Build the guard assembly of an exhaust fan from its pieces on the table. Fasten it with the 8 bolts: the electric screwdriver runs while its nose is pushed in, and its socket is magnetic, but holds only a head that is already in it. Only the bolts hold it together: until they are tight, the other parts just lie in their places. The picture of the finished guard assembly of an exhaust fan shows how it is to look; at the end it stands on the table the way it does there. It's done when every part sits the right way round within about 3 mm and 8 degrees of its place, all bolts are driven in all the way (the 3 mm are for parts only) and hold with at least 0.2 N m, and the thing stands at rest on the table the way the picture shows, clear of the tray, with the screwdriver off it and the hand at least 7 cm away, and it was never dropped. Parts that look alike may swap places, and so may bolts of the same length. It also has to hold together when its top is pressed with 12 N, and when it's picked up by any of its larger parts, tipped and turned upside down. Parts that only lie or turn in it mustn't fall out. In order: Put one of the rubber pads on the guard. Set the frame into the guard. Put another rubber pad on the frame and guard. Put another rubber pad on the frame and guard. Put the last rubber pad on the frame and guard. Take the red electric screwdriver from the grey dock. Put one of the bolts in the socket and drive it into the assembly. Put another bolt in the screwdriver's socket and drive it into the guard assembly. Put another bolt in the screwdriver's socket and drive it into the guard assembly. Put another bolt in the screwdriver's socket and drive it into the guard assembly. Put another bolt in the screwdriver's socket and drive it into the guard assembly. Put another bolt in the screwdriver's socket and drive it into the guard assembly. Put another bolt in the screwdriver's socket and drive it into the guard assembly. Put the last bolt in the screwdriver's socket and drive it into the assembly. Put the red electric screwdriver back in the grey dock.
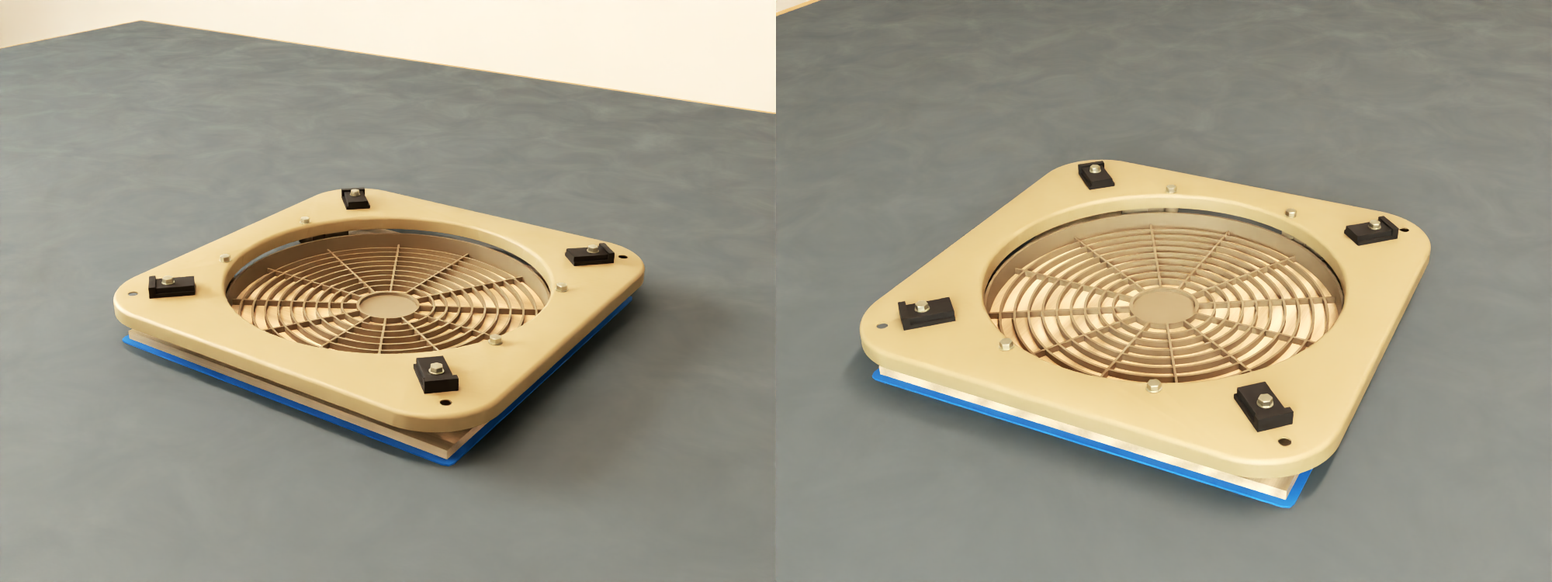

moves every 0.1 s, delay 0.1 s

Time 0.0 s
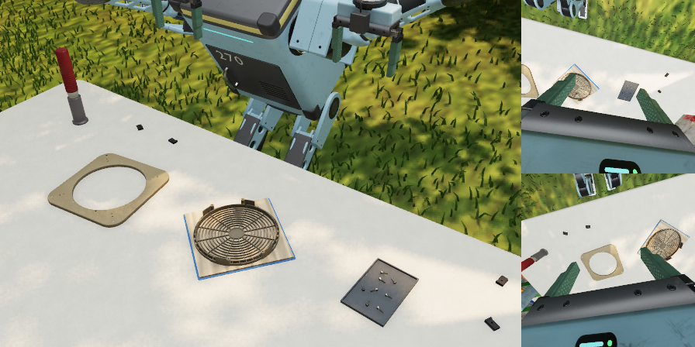C537 R450621543499600500581501441110e393601581 L550620492500600500580500441110e606591537

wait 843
R500497500 L500498500
R500490501e501490502 L500491501e502497496
R501482501e502481503 L501482501e504492493
R501476500499500500500e502475504 L501476500e504484494
R500475500e502474504 L500475500499500500500e502480495
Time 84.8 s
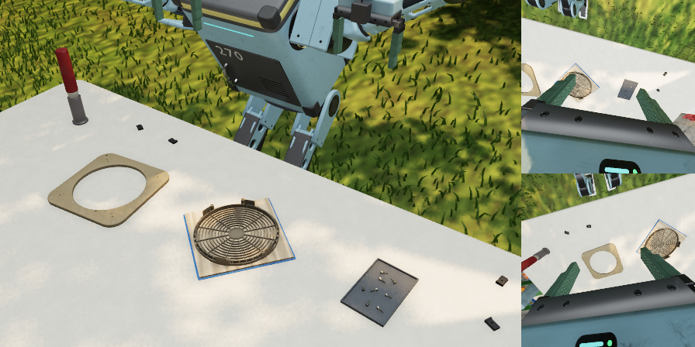C537 R450613544499600499581500441110e394594582 L550613492500600500580500441110e607587535

R499477500e502476503 L499477500e502480496
R499482500 L499482500500500500500e502483496
R499491499501500500500 L500491499501500500500
R500499499 L500498498
hold
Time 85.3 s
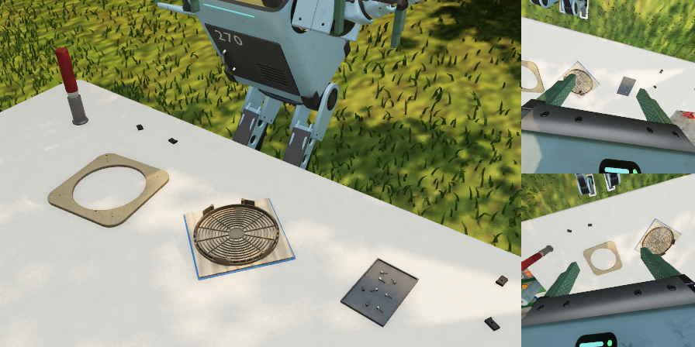C537 R450606543499600500581501441110e394586583 L550606492500600500580500441110e607580534

R500499500 L500499500500500500500
L500499501
hold
hold
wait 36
B501503500
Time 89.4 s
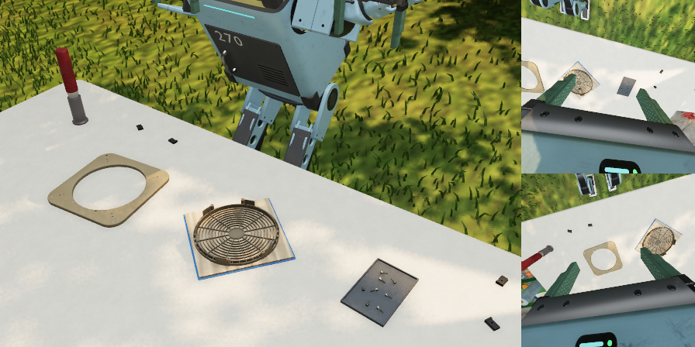C537 R450606543499600500581501441110e395586583 L550605492500600500580500441110e607580534

B502507500
B502512500
B503516500
B504520501
B505524501
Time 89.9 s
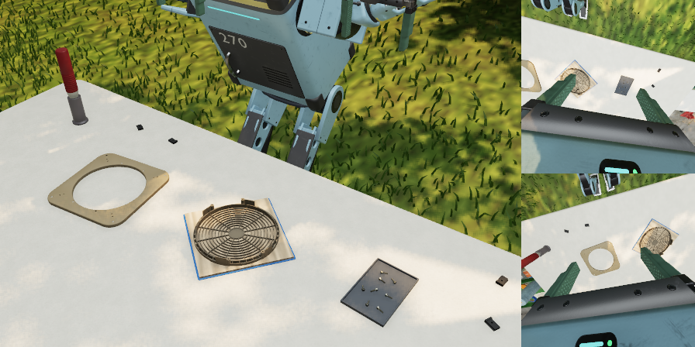C537 R455606538499600500581501441110e399586578 L555605486500600500581500441110e612580529

B506527500
B506530500
B507533501
B507535501
B507535501
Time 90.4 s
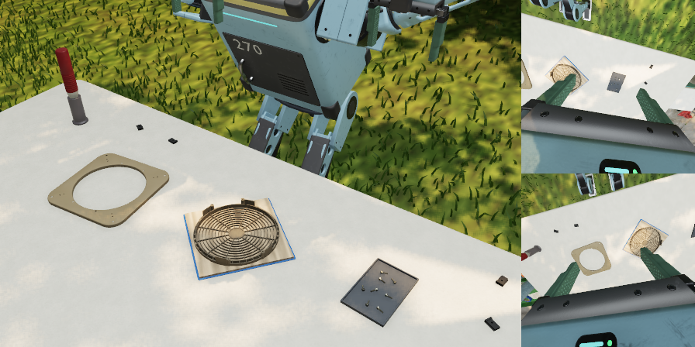C537 R467606525499600500581501441110e411586564 L567605473500600500581500441110e624580516

B508536501
B508537500
B508537500
B507536501
B507535501
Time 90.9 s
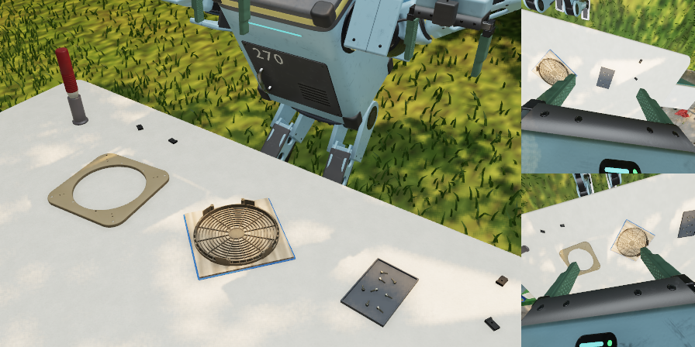C537 R481606509499600500581501441110e425586549 L581605458500600500581500441110e638580501

B507533501
B506531500
B506528500
B505525500
B504521501
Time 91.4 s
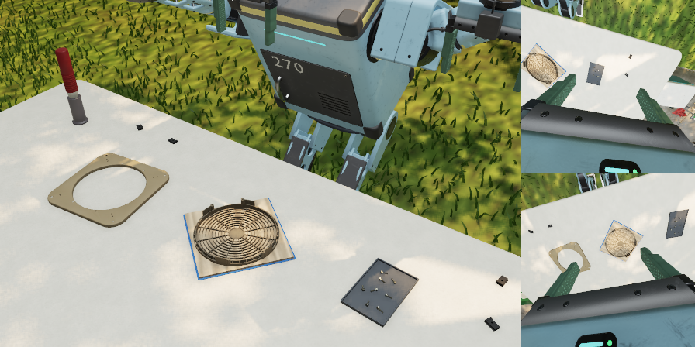C537 R492606497499600500581501441110e436586536 L593605446500600500581500441110e649580489

B504517501
B503513500
B502509500
B501505500
hold
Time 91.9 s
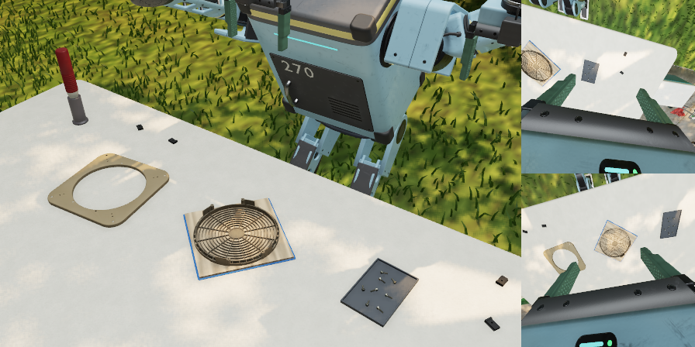C537 R497606492499600500581501441110e441586531 L597605441500600500581500441110e654580484

hold
hold
hold
hold
hold
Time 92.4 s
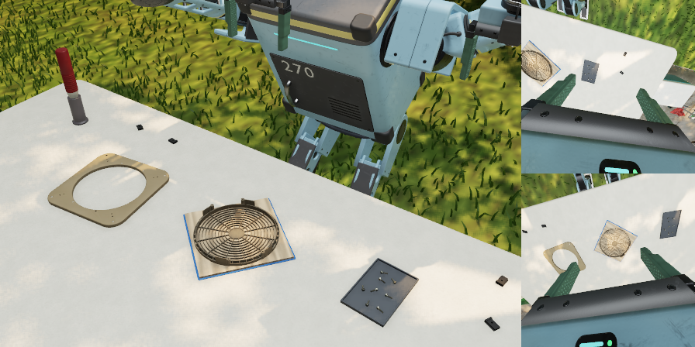C537 R497606492499600500581501441110e441586531 L597605441500600500581500441110e654580484

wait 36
L501502498
L503504497500499500500
L505506495500498501500e503503502
L506508494499498501500
L507511493499498500500e504504503
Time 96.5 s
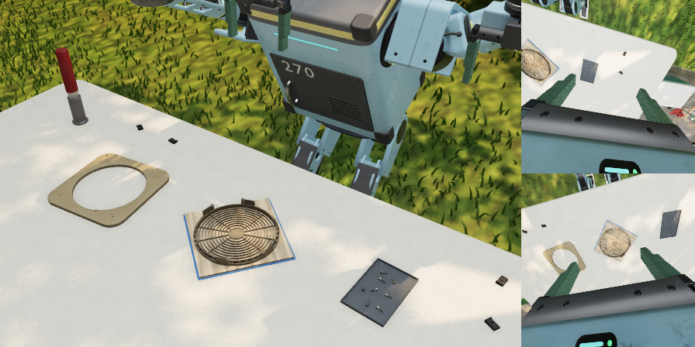C537 R497606492499600500581501441110e441586531 L599607439499600500582500443110e655582484

L509513491500498500500
L511515490500497501500e505507503
L512518489499497501500
L513519489499497500500e506508504
L513521488499497500500
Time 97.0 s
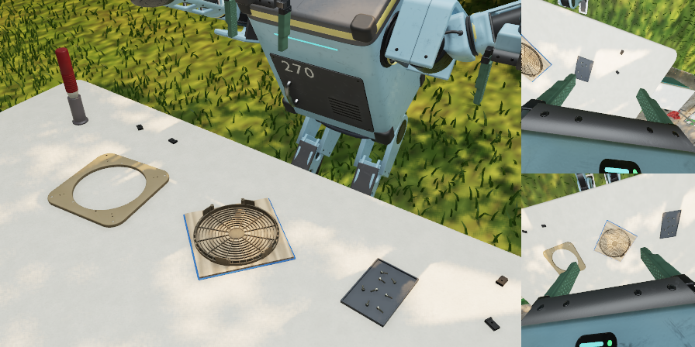C537 R497606492499600500581501441110e441586531 L604616434498600498585501447110e658586485

L514524488499497501500
L515527489500498501500
L515529489500498500500
L515531489
L514533490e507514503
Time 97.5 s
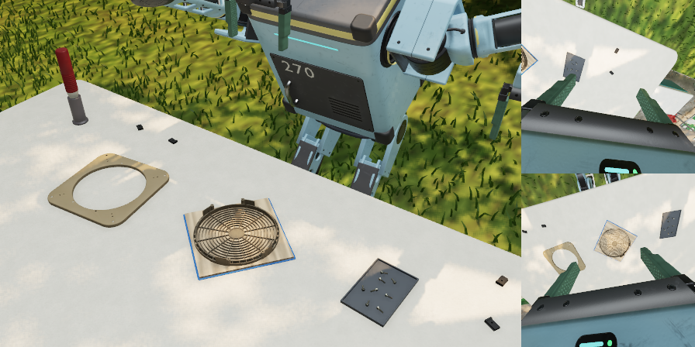C537 R497606492499600500581501441110e441586531 L612630427497600498587501451110e662592487

L514535492e507517501
L513536493e506517501
L512537494e505517501
L510538495500501499500e505517500
L508538497500502499500e504516500
